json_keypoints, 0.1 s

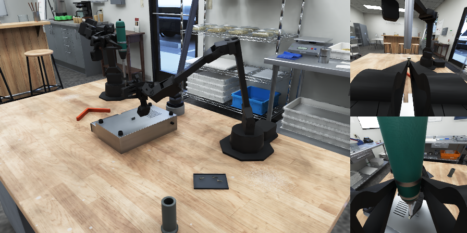R 291 -11 388, -32 89 -33, 94 34 1, 37. L 289 -8 229, -7 -100 1, -100 7 -1, 2. Camera 943 953 587, -64 -65 -41, -71 71 -2
{"right": {"points": [329.5, -118.2, 427.1, 264.5, -21.1, 387.6, 318.2, -1.8, 387.9]}, "left": {"points": [297.9, 112.0, 227.9, 278.2, -6.9, 228.4, 299.8, -8.5, 228.6]}}

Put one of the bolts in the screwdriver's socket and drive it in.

{"right": {"points": [329.6, -118.2, 427.2, 269.2, -19.4, 387.7, 313.5, -3.5, 387.9]}, "left": {"points": [297.6, 112.0, 230.1, 278.4, -6.8, 230.8, 298.3, -8.4, 231.0]}}
